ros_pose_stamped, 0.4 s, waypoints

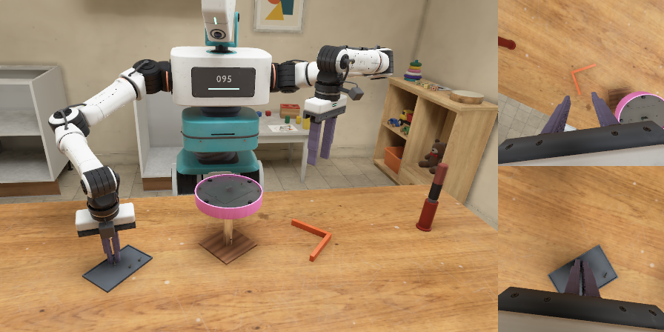R 487 -326 17, -19 -3 -98, -17 98 0, 6. L 440 230 268, 0 0 -100, 59 -81 0, 52. Base. Camera 1258 -123 655, -88 17 -44, 17 98 4
right_pose: {position: {x: 0.4871, y: -0.3260, z: 0.0173}, orientation: {x: 0.087, y: -0.991, z: 0.007, w: 0.097}}
right_gripper: {position: 0.0058}
left_pose: {position: {x: 0.4402, y: 0.2299, z: 0.2684}, orientation: {x: 0.951, y: 0.309, z: 0.000, w: 0.000}}
left_gripper: {position: 0.0523}
base: {forward: 0.0000, left: 0.0000, turn_left: 0.000}

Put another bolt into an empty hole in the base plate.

right_pose: {position: {x: 0.4863, y: -0.3247, z: 0.0333}, orientation: {x: 0.083, y: -0.992, z: 0.003, w: 0.096}}
right_gripper: {position: 0.0000}
left_pose: {position: {x: 0.4404, y: 0.2298, z: 0.2684}, orientation: {x: 0.951, y: 0.309, z: 0.000, w: 0.000}}
